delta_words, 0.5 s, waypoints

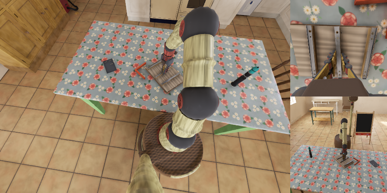R 170 822 614, 0 100 0, -63 0 77, 16. Base. Camera 1623, 0 91 40, 100 0 0

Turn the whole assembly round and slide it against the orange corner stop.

R away 1 cw 1 close 16 B500500500
